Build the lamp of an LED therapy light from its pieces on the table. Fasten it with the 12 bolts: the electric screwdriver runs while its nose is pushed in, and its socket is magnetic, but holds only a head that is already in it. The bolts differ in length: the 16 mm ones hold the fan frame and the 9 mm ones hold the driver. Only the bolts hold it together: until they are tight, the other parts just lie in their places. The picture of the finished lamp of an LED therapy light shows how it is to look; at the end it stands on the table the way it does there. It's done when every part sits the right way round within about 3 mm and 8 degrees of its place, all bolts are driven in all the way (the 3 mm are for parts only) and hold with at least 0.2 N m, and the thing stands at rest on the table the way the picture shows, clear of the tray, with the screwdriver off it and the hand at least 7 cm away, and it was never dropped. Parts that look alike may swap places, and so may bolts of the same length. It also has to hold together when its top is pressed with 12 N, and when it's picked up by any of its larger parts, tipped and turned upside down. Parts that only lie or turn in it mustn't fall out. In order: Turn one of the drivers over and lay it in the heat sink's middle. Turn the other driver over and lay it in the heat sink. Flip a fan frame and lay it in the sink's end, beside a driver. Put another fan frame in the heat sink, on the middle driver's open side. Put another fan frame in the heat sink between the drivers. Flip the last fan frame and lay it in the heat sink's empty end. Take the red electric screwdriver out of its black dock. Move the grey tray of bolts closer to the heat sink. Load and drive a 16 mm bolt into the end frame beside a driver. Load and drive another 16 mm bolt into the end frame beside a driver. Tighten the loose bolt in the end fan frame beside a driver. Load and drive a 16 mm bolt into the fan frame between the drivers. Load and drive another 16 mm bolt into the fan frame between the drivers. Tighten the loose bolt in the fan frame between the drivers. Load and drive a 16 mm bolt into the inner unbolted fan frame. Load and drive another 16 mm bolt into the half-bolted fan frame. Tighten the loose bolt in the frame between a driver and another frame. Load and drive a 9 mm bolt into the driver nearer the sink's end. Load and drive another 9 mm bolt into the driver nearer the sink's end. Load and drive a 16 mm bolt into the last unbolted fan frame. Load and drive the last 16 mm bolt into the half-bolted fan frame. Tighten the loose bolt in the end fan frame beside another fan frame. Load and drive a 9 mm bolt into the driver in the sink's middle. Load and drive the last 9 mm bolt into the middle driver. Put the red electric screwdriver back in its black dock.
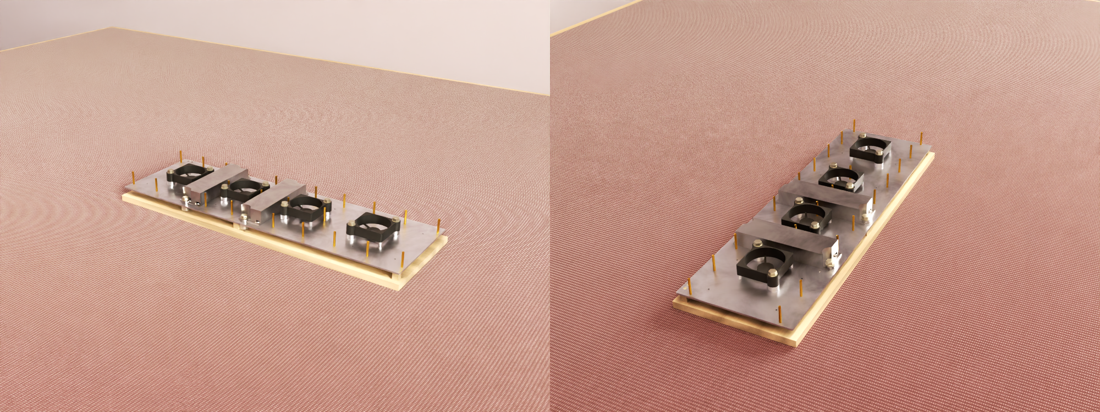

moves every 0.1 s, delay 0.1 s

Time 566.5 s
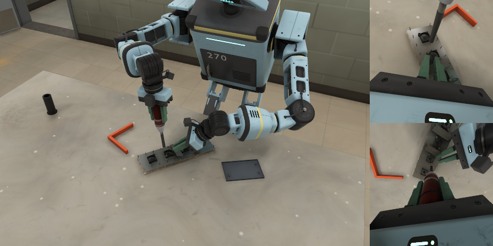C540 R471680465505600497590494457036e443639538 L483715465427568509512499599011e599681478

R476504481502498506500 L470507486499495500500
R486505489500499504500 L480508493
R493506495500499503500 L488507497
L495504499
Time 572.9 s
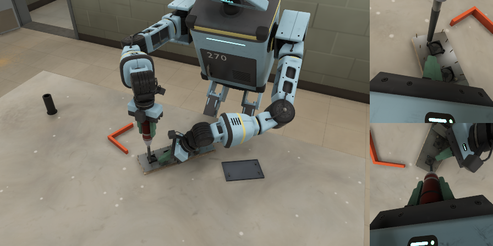C540 R465688459499600500591501459036e449641534 L473725461426567504507501600000e588684482

hold
hold
hold
hold
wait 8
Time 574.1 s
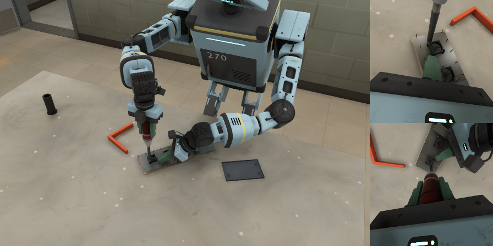C540 R464688459499600500591501459036e448641534 L473725461426567504507501600000e588684482

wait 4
R500500501
R499500501
hold
R500501500
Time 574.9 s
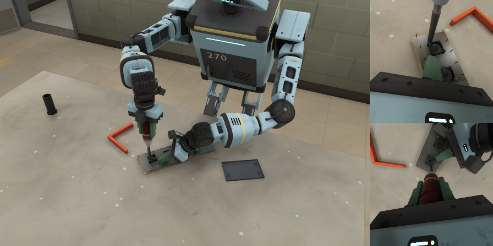C540 R464688459499600500591501459036e448641534 L473725461426567504507501600000e588684482

R500502500
R500503500
R500502499
hold
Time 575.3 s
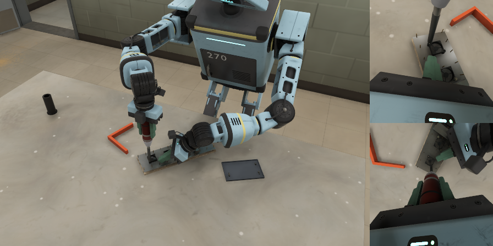C540 R464689459499600500591501459036e448642534 L473725461426567504507501600000e588684482

hold
hold
R500501500
hold
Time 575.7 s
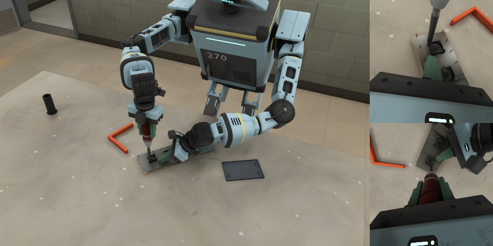C540 R464689459498600500591501459036e448642534 L473725461426567504507501600000e588684482

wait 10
R499503500
hold
R500503500
R500503500
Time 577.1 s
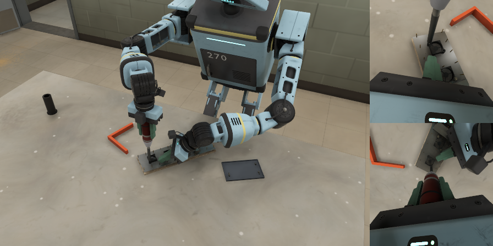C540 R464690459498600499591501459036e448642534 L473725461426567504507501600000e588684482

R500504500
hold
hold
R500504499
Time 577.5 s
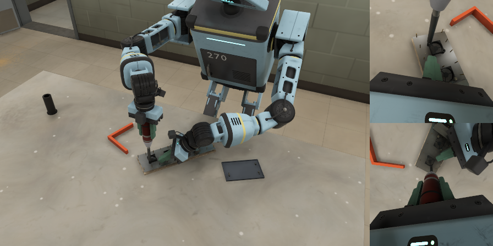C540 R464690459498600499591501459036e448642534 L473725461426567504507501600000e588684483

hold
R500504500
hold
hold
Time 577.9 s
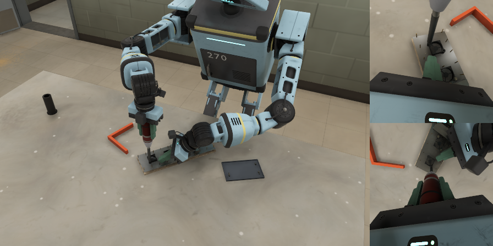C540 R464690459498600499591501459036e448642534 L473725462426567504507501600000e588684483

hold
R500504499
hold
R500504500
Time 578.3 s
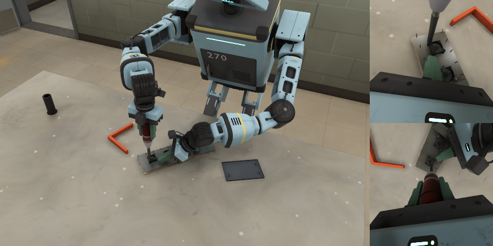C540 R464690459498600500591502459036e448643534 L473725462426567504507501600000e588684483

hold
R499504500
hold
hold
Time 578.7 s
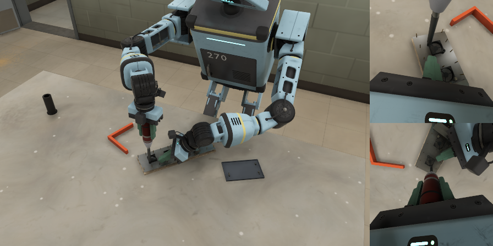C540 R464690459498600499591501459036e448643534 L473725462426567504507501600000e588684482

R500504500
hold
hold
hold
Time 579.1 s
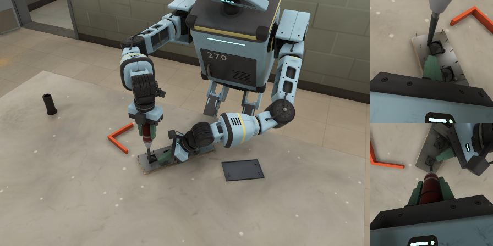C540 R464691459498600499591501459036e448643534 L473725462426567504507501600000e588684482

hold
hold
hold
hold
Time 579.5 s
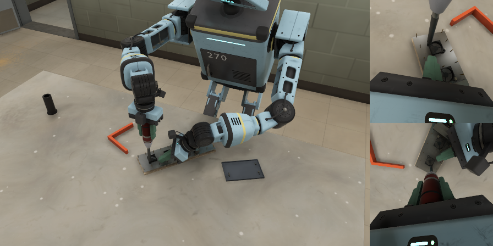C540 R464691459498600499591501459036e448643534 L473725462426567504507501600000e588684482

hold
hold
hold
R500502500
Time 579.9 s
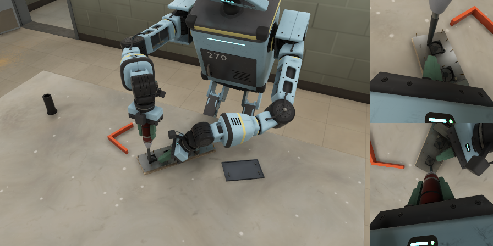C540 R464691459498600499591501459036e448643534 L473725462426567504507501600000e588684482

R500500500
R500497500
R500496500
R500494500
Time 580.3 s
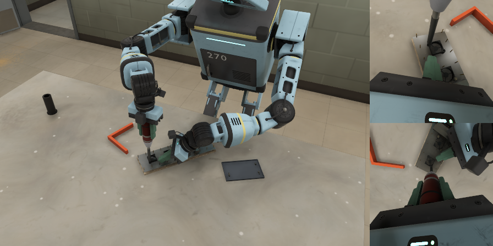C540 R464690459498600499591501459036e448642534 L473725461426567504507501600000e588684482

R500491499
R500490500
R501492500
R500493500
